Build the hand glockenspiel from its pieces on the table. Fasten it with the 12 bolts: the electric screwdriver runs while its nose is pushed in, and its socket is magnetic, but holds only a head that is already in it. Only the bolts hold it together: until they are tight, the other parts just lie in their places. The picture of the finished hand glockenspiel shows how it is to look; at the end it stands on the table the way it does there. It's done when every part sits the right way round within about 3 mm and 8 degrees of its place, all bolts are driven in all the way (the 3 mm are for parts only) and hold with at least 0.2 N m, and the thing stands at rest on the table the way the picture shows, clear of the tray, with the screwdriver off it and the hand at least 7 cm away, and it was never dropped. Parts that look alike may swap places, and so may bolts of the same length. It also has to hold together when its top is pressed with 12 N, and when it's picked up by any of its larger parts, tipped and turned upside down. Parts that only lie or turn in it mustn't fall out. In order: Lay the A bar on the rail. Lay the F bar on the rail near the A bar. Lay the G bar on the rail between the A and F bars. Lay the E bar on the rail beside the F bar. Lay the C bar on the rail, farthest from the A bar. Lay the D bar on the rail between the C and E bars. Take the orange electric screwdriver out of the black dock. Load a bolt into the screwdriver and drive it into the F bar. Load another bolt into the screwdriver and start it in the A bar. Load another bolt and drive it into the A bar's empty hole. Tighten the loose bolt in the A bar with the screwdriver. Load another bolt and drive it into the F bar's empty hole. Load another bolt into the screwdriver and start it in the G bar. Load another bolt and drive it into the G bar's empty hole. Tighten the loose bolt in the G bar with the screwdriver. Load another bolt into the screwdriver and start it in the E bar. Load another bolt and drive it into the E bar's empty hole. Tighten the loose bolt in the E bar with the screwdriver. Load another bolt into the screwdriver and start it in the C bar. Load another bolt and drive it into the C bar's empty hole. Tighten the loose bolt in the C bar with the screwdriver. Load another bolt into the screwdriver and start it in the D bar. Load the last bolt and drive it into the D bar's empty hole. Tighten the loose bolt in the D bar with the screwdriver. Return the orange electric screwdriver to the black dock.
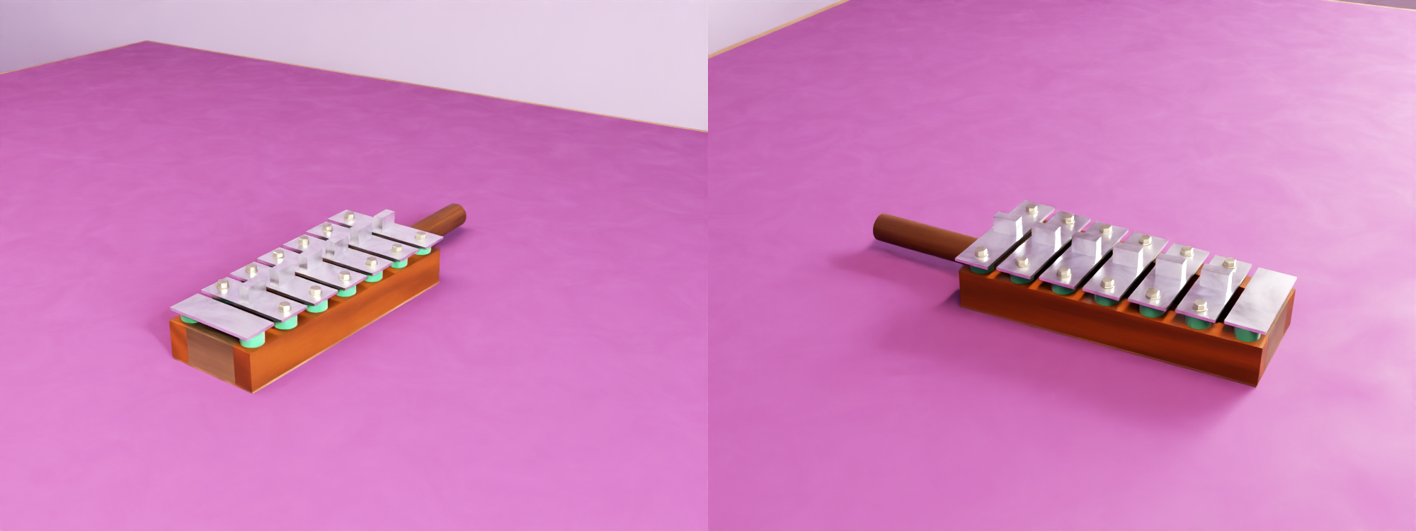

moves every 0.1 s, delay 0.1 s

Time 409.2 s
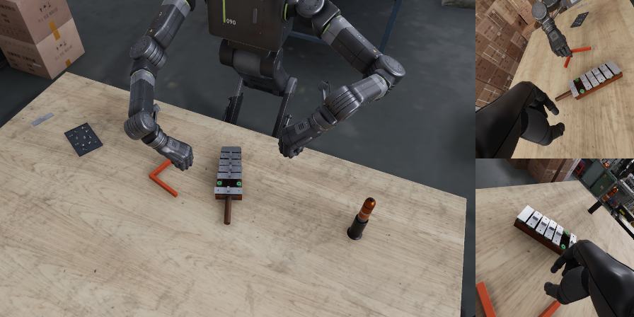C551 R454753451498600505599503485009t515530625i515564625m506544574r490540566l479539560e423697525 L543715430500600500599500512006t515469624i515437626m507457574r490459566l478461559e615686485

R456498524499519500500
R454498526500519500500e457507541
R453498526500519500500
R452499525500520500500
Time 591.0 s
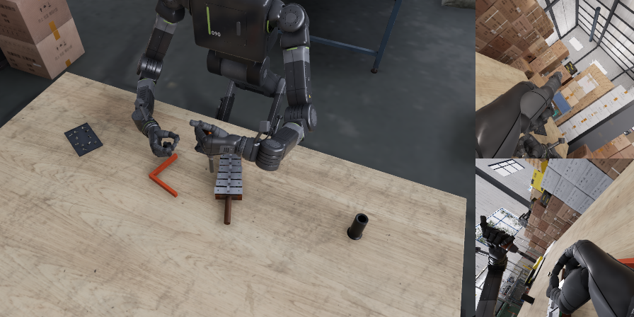C551 R458741459594482471470498405000t518538606i519552608m507545565r490542557l479541552e416750574 L476693441440492580580507560000t565405579i522461573m505465568r489466568l470450576e558729481

R517497494498499494500
hold
R501499500
hold
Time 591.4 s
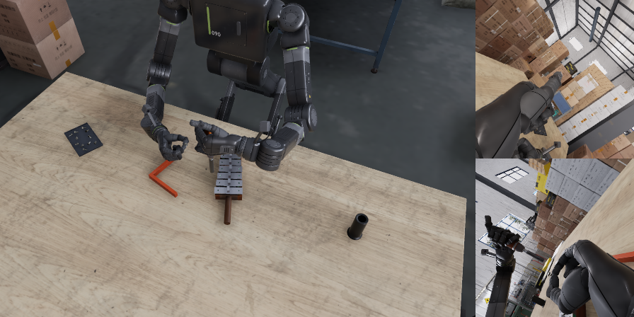C551 R462740457593477472471498404000t518538606i519552608m507545565r490542557l479541552e422752572 L476693441440492580580507560000t565405579i522461573m505465568r489466568l470450576e558729481

hold
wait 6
R500499501499500500500
hold
hold
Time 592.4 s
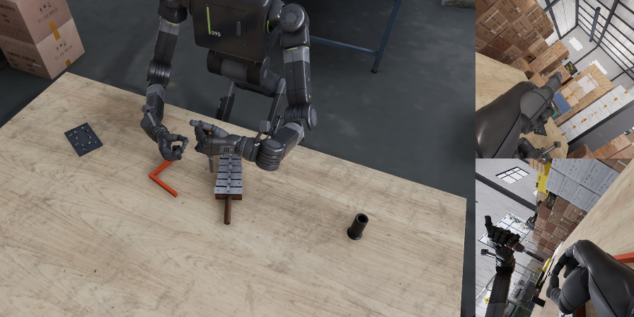C551 R462740457593477472471497404000t518538606i519552608m507545565r490542557l479541552e422752571 L476693441440492580580507560000t565405579i522461573m505465568r489466568l470450576e558729481

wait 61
L500498502
L499496504499501500500
L497495509499504500500
L492494517499508500500
L486494526500511500500
